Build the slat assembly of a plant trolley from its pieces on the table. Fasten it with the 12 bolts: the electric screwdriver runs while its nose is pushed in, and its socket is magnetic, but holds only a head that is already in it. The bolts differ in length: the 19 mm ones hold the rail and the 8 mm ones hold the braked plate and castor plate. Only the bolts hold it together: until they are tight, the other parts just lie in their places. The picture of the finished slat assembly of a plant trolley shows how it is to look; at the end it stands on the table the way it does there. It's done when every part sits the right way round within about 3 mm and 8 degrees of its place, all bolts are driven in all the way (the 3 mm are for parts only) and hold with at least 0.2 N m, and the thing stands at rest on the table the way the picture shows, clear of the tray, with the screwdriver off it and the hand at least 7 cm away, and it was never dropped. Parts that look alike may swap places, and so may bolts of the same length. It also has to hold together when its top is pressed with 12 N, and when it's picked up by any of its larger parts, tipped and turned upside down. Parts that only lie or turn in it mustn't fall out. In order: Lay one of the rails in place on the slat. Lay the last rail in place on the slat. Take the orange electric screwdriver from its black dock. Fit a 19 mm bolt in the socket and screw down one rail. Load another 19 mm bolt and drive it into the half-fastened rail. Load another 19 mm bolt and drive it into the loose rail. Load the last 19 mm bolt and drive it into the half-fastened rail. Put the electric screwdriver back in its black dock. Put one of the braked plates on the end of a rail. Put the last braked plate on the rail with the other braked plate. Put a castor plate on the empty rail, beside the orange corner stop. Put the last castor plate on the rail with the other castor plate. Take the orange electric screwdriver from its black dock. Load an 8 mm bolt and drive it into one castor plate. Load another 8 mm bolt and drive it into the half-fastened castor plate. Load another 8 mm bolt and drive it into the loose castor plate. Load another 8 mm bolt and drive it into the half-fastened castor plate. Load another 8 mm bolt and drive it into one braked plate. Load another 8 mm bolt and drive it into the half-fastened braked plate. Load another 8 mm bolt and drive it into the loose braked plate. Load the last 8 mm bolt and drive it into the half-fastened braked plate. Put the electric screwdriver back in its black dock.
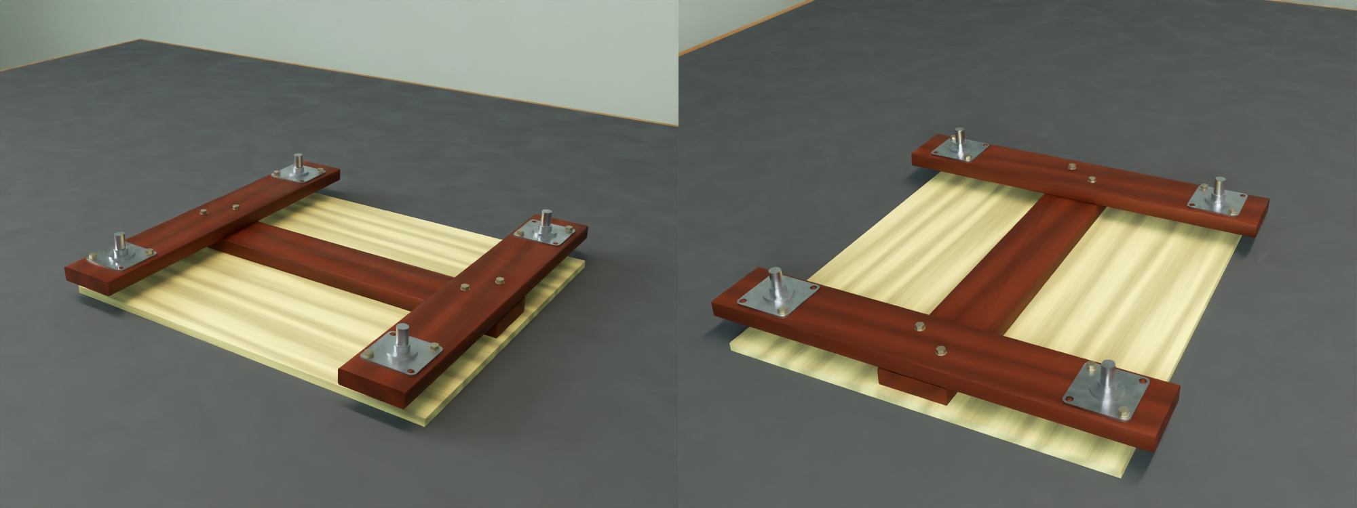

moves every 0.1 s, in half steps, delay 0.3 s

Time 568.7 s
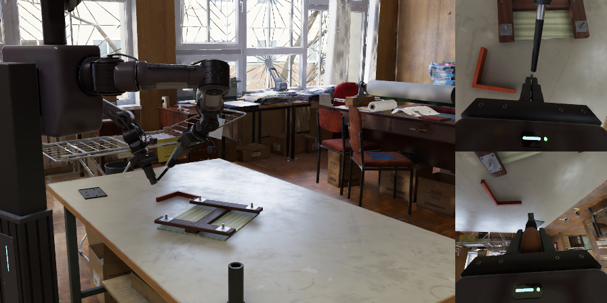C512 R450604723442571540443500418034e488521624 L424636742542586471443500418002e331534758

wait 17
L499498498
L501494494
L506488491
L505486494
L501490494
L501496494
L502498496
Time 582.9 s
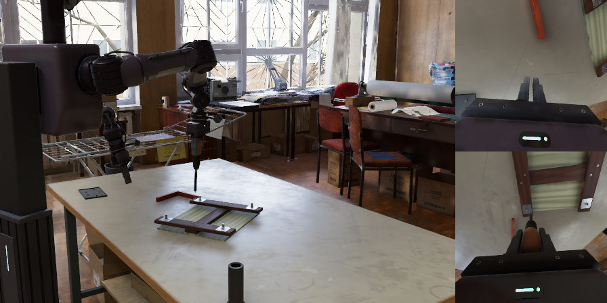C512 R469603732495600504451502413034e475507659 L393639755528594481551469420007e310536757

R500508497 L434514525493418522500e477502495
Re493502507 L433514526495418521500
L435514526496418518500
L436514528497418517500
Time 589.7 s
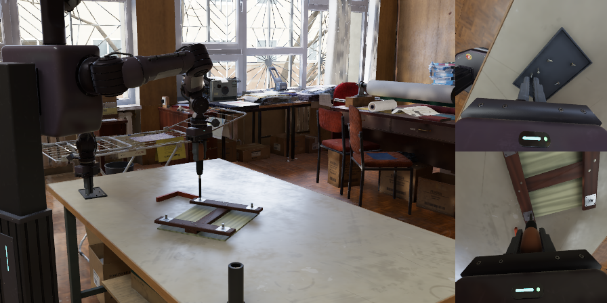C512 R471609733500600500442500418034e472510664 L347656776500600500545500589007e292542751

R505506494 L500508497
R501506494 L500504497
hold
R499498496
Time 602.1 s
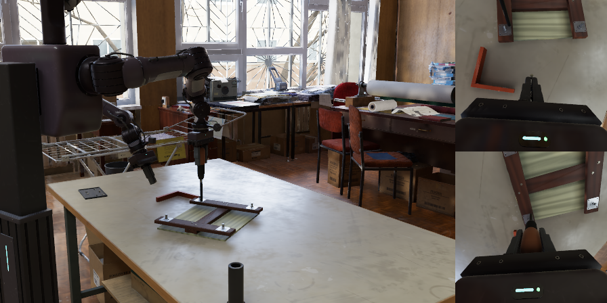C512 R472613733500600500444500417034e472512665 L424635742542586471443500418002e331533758

R496482498
R497486495
hold
hold
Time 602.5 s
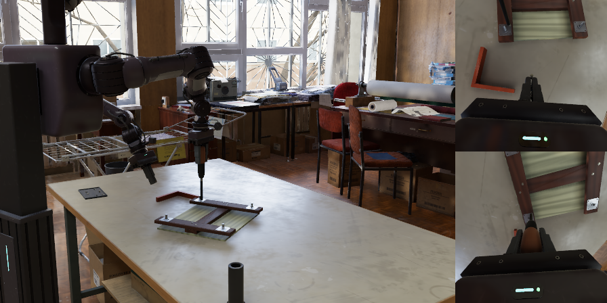C512 R472611733500600501445500417034e473511664 L424635742542586471443500418002e330533758

hold
L499500498
hold
hold
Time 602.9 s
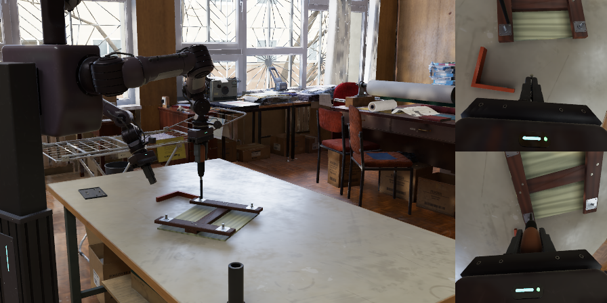C512 R472611733500600501445500417034e473511663 L424635742542586471443500418002e330533758

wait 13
R498492497
R498486497
R495476496501500502500
R489468495505500507500
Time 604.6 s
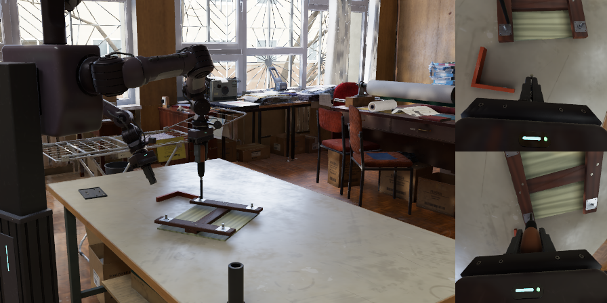C512 R472611732500600501445500417034e473511663 L424635742542586471443500418002e330533758

R479468491512500516500
R463478482521502529500
R450486474527502542500e546522413
R439496470533500550500
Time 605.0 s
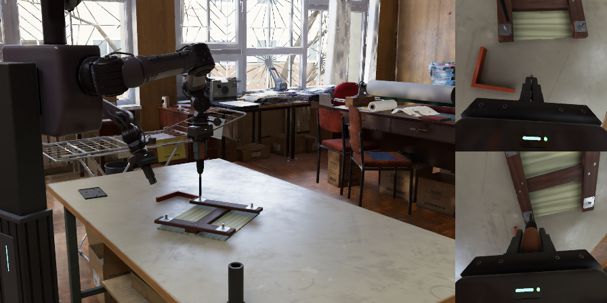C512 R471606732498600502445500417034e475509661 L424635742542586471443500418002e330533758

R436498472535502553500
R443500475532502548500
R454496481528500539500
R467496489520500528500
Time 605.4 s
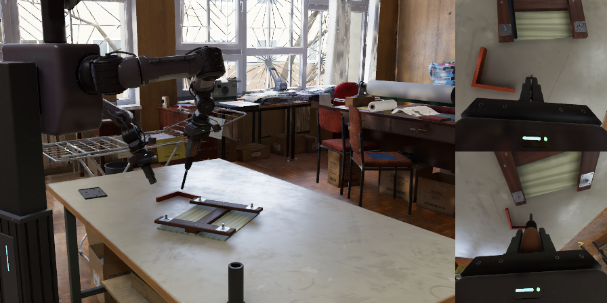C512 R461603728469593522444501417034e484513641 L424635742542586471443500418002e331533758

R479496495512500516500
hold
R496498498
hold
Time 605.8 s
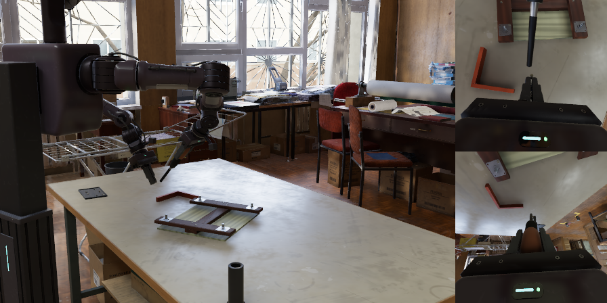C512 R451604724444573539443500418034e487523624 L424635742542586471443500418002e331533758

hold
hold
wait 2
L497496500
L497498500
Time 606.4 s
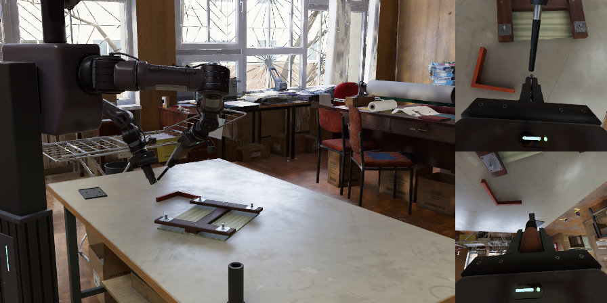C512 R450604723442571541443500418034e487524623 L424635742542586471443500418002e331533758

L497498500
hold
hold
hold
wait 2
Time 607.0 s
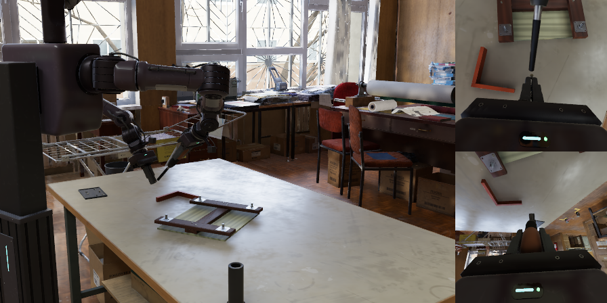C512 R450604723442571541443500418034e487524623 L424635742542586471443500418002e331533758

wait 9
L500496497
L507492495
L508490494
L505492497
L503496498
L500500497
L500500497
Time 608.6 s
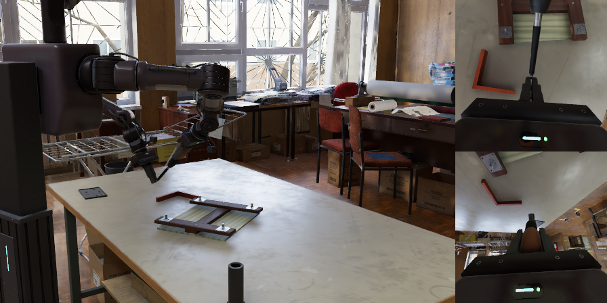C512 R450604723442571541443500418034e487524623 L425634741542586471443500418002e332533758

L500498500
R496496498501500502500 L498496501
L497494500
L496494498
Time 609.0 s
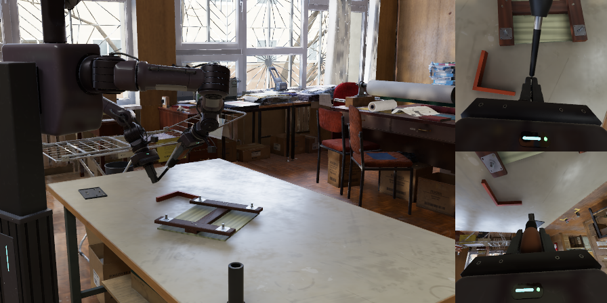C512 R451604723443571541443500418034e487524623 L426634741542586471443500418002e332533758

L496496498
hold
L498498497
R497498500503494498500 L499500496
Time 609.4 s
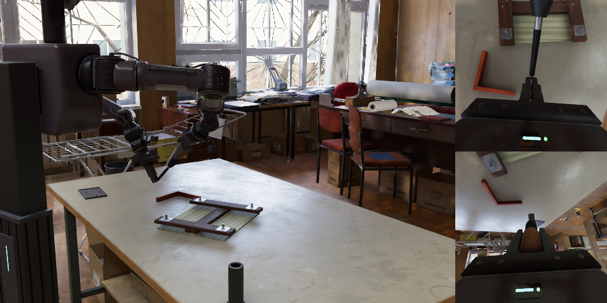C512 R450603723442571541443501418034e487524623 L426633741542586471443500418002e332532758

R496498498513484491500
R494496499521476488500 L502498499
R496496498522474487500 L502496499
R494496499522472487500 L502494499
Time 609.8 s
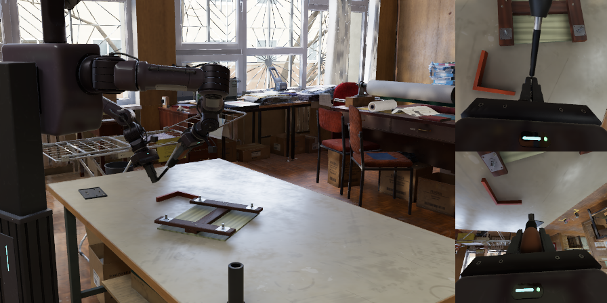C512 R451604723442571540446503416034e487524623 L426634741542586471443500418002e332532758

R494498499524472485500 L500494497
R494498499522472487500 L500494497
R494496499522472487500 L502492496
R494498499524472485500
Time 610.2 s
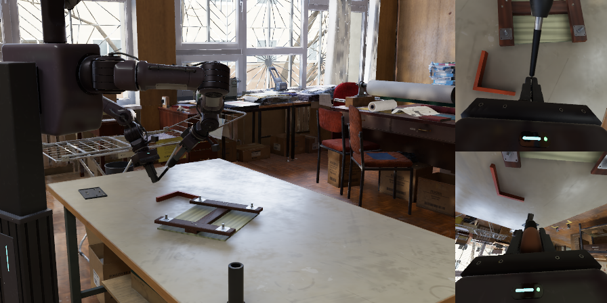C512 R451603723443571541465524409034e488523623 L426634741542586471443500418002e333532758

R493498500522472487500
R494498499522472487500
R494498499523472484500
R493498497522472487500
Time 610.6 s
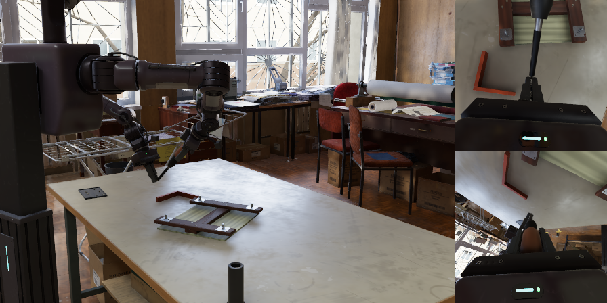C512 R451603723442571541488542410034e488521623 L426633741542586471443500418002e333532758

R493498497522472487500e499488513
R494498499522472487500
R494498499521472485500
R494498499521472485500
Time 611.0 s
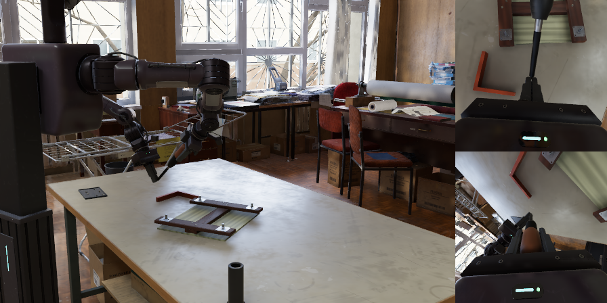C512 R451603723442571541512557419034e488520624 L426633740542586471443500418001e333532758

R494498499522472487500
R496498498522472487500
R495498496522472487500
R493498497513482491500
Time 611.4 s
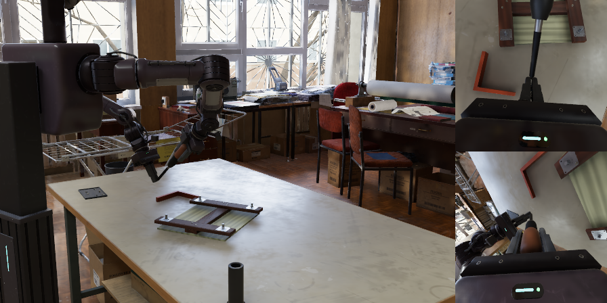C512 R450603723443571541533566432034e487518625 L426633740542586471443500418002e333532758

R494496499495504503500
R494498499489512508500
R496498498496504505500 L498498501
R496498498503496500500
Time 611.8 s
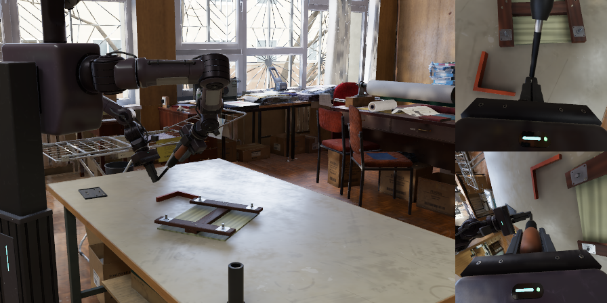C512 R450603723443571541550570449034e487517625 L426633740542586471443500418002e333532758

L497500500
hold
hold
hold
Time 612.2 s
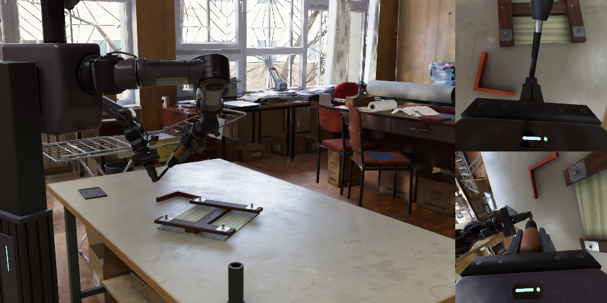C512 R450603723443571541547570446034e487517625 L426633740542586471443500418001e333532758

hold
hold
hold
hold
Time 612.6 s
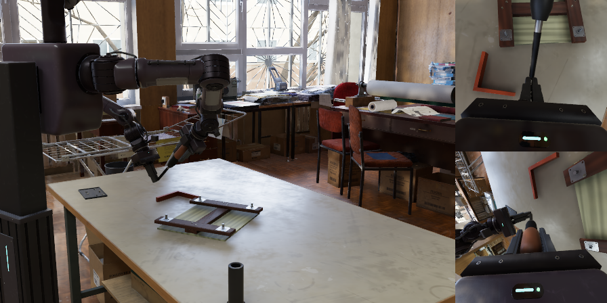C512 R450603723443571541547570446034e487517625 L426633740542586471443500418002e332532758

hold
hold
hold
hold
hold
hold
hold
L497500500500500500514
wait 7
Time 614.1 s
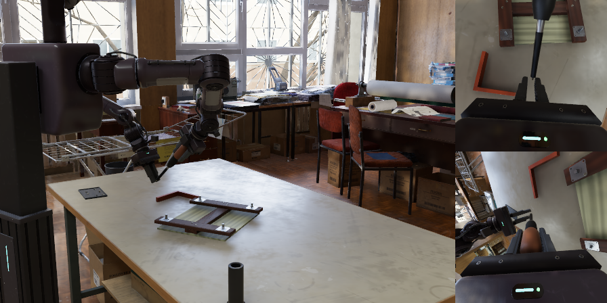C512 R450603723442570541547570446034e487517625 L426633741542586470443500418016e332532758

hold
L499498498
hold
hold
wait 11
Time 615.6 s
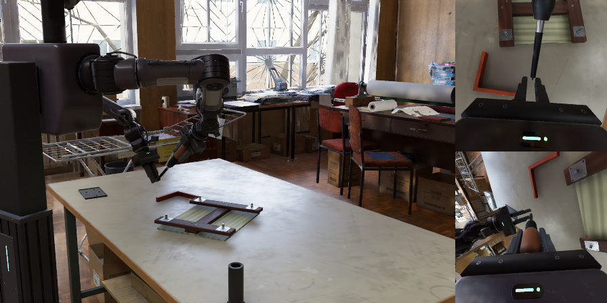C512 R450603723442570541547570446034e487517625 L426633741542586470443500418016e333532758

hold
hold
hold
hold
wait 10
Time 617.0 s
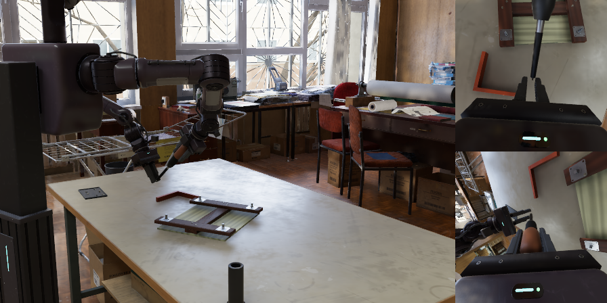C512 R450603723442570541547570446034e487517625 L426633741542586470443500418016e333532758

hold
hold
hold
hold
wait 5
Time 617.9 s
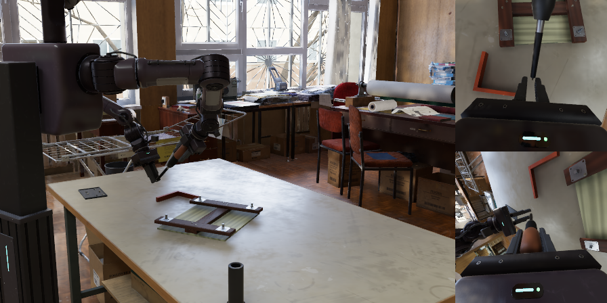C512 R450603723442570541547570446034e487517625 L426633741542586470443500418016e333532758

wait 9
R502498503492506499500 L491496501
R507498510483516497500 L483496507500498500500
R514496520470528496500 L470498519498490504500
R517498524458542496500 L456502531495480511493
R523496533453554492500 L440506540489462520500
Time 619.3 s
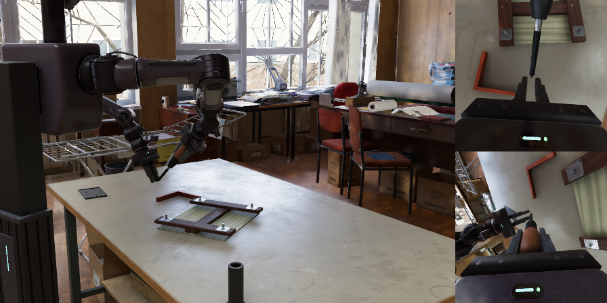C512 R451604724444573540545567441034e487517626 L425633741542586471443500418016e332532758

R527496535449560490500e477476585 L428514544483446527500
R528494536451566486500 L423520547480432531500
R528494536454568484500 L420522550483422534500
R529494534459570480500 L417522549486420535500
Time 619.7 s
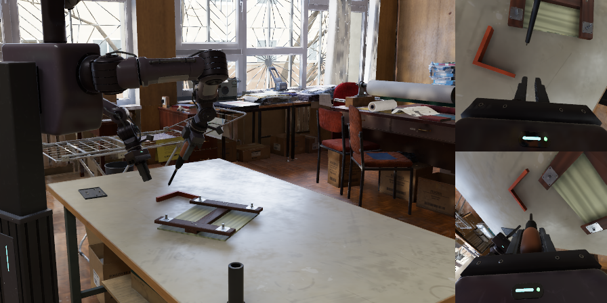C512 R456604730460587530521540411034e486514636 L415634749538589474464489407016e325531759

R529496531464570477500 L414524549487418534500
R527500527472562478500 L416524547488416531500
R522508521479550481500 L416524547491416529500
R515518511488532486500 L417522549495416528500
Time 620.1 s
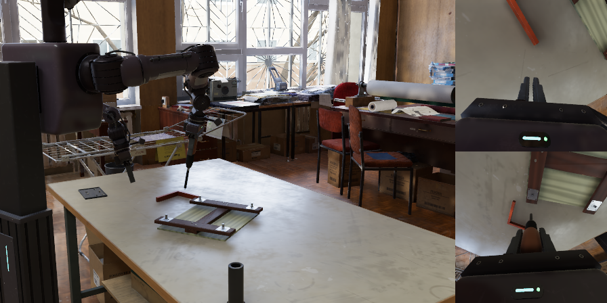C512 R463603738485598512473508404034e478510656 L397640760528594482526475407007e316533758

R507524503495518493500 L418520551497414527500
R505520497498508497500 L422520548499414523500e488508496
R502512496 L423520547501414522500
L427522542504420519500
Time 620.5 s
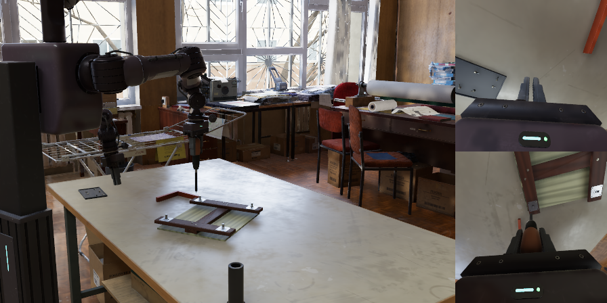C512 R467606743499600501444500417034e467512671 L378645772516598490582481446007e308536757

L435524536506432515500
L453526526505450511500
L472524515503468508500
L489520505502486503500
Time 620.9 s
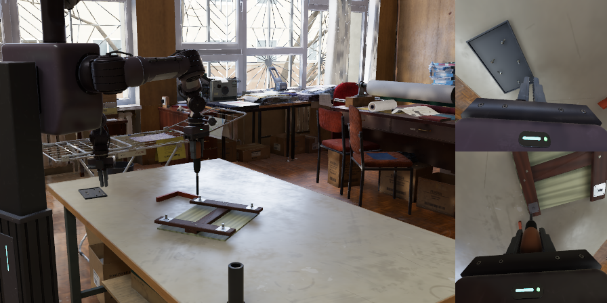C512 R468609743500600500442500419034e466514673 L363650781505600497600495500007e304538755

L498512501
L500506497
L500500497500500500500
hold
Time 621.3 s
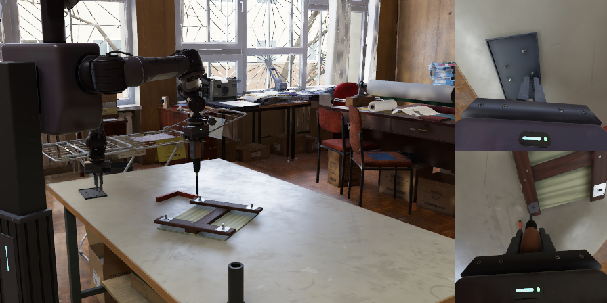C512 R468609743500600500442500419034e466514673 L356656786500600500596500527007e304541754

hold
R499498496
hold
hold
hold
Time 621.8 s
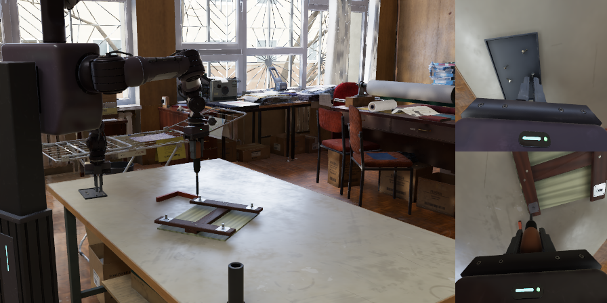C512 R467609743500600500442500419034e466514673 L356657786500600500596500527007e305542754

hold
hold
hold
hold
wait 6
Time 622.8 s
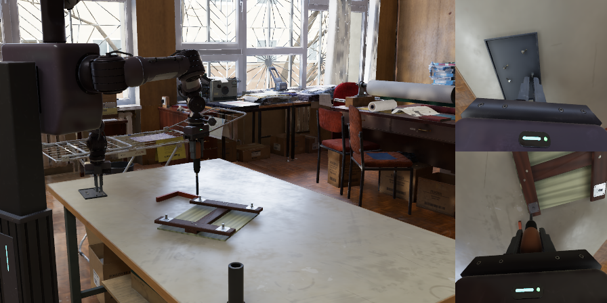C512 R467609743500600500442500419034e466514673 L356657786500600500596500526007e305542754

hold
hold
hold
hold
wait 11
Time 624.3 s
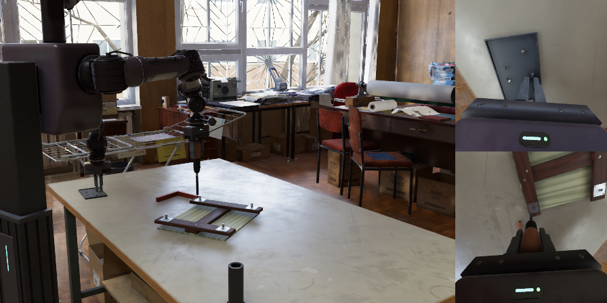C512 R467609743500600500442500419034e466514673 L356657786500600500596500526007e305542754

hold
hold
hold
hold
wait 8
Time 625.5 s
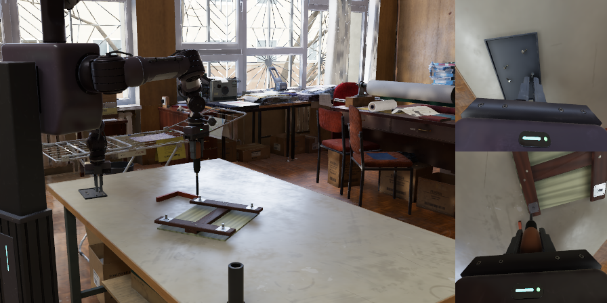C512 R467609743500600500442500419034e466514673 L356657786500600500596500526007e305542754

hold
hold
hold
hold
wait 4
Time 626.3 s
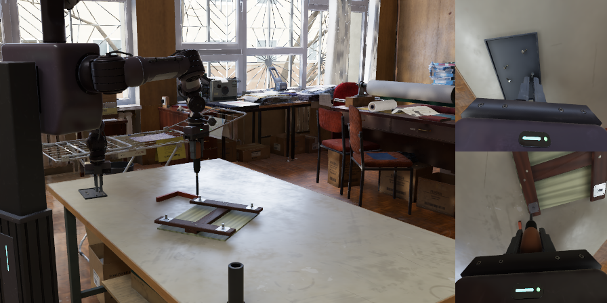C512 R467609743500600500442500419034e466514673 L356657786500600500596500526007e305542754

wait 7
L500500497
R503498493 L500504497500502500500
R507500493 L502508499
R507504493 L502508499
R503504493 L500506497
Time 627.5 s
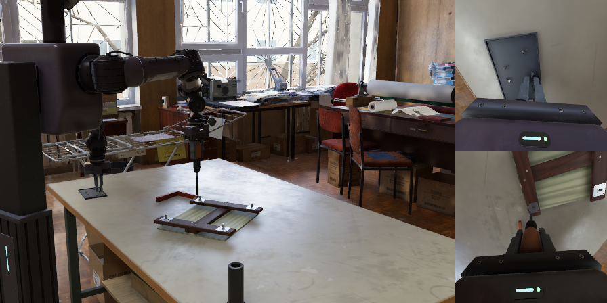C512 R467609743500600500442500419034e466514673 L356657786500600500596500526007e305542754

R501502494
R499500496
R501500494
R502498496
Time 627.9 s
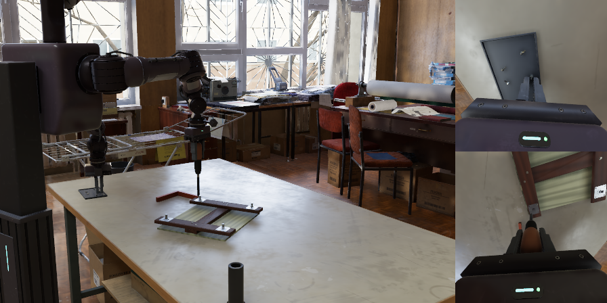C512 R469611743500600500442500419034e466515672 L356659786500600500597500526007e306543754

R502498499
R497498500
R493498497
hold
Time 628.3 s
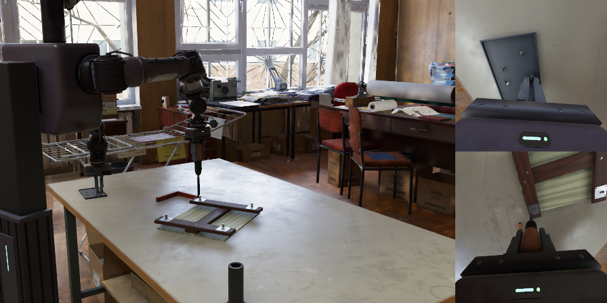C512 R469611743500600500442500419034e466515672 L356659786500600500597500526007e306543754

R500498493
R501498492e497496502 L500498497
R503500493 Le510500503
R505500497
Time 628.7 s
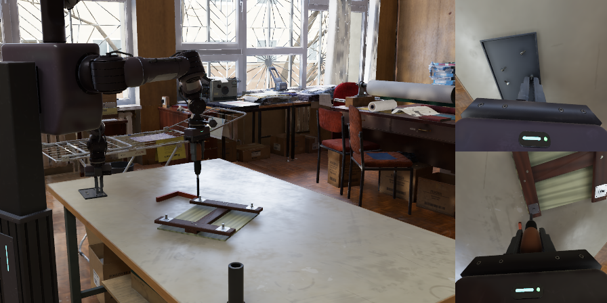C512 R468611743500600500442500419034e466515673 L356659786500600500597500526007e306543754

R503500500
R500498500
R496500498502500499500
R495496496
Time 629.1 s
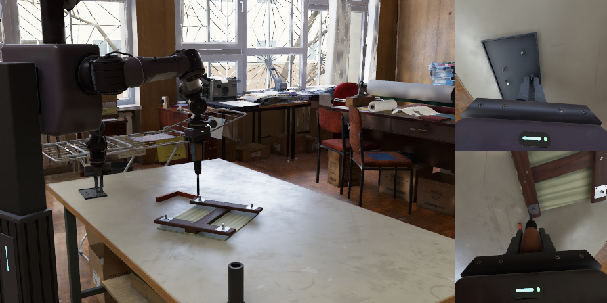C512 R469611743500600500442500419034e466514673 L356659786500600500597500526007e306543755

R498496494
R500496493
R504498495
R505498497
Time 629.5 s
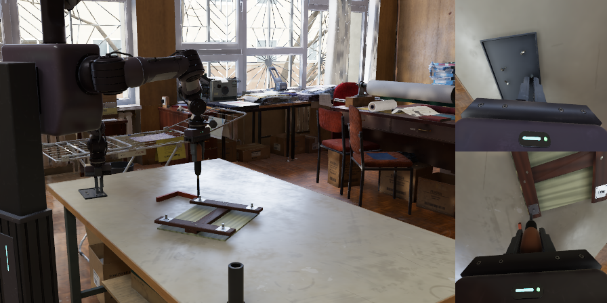C512 R468612743501600500442500419034e465514673 L356659786500600500597500526007e306543755

R503498500
R500496503
R496496501
R495496496503500498500
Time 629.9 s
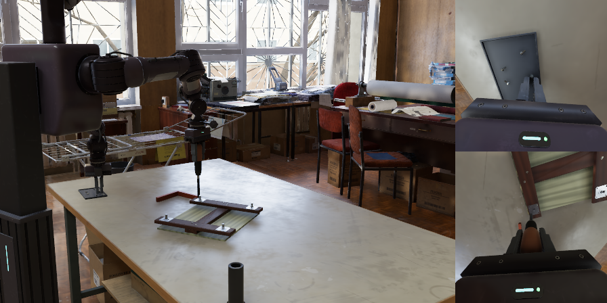C512 R469612742500600500442500419034e466514672 L356659786500600500597500526007e306543755

R499496491
R500496490
R501498494
R503498498
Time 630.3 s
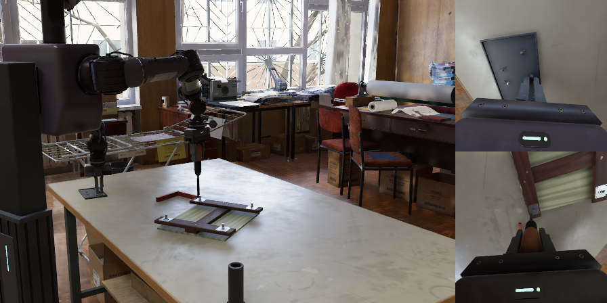C512 R468612743501600499442500419034e465515673 L356659786500600500597500526007e306543755

R500498497
hold
hold
hold
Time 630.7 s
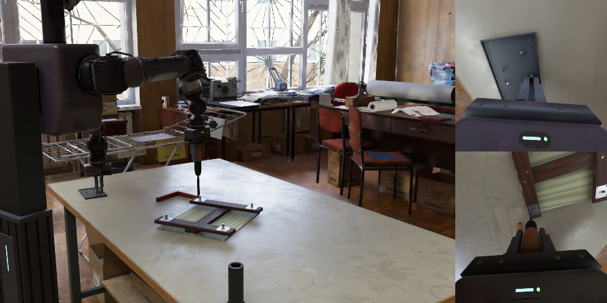C512 R469612742500600500442500419034e466514672 L356659786500600500597500526007e306543755

hold
hold
hold
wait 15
L500498497500500500493
